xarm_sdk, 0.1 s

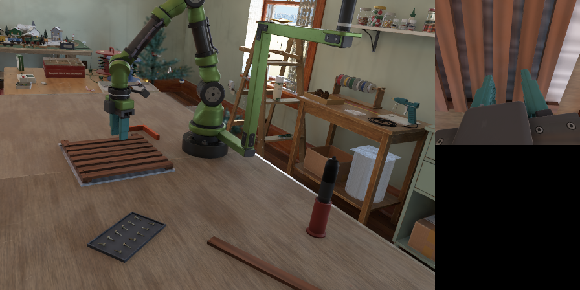R 302 -42 70, 0 -1 -100, 31 -95 1, 40. Camera 584 1042 476, -49 -80 -36, -87 48 11
arm.set_servo_cartesian([302.2, -42.1, 70.0, 179.5, 0.1, 18.2])
arm.set_gripper_position(358)

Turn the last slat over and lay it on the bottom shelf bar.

arm.set_servo_cartesian([329.5, -1.2, 71.0, 180.0, 0.1, 26.7])
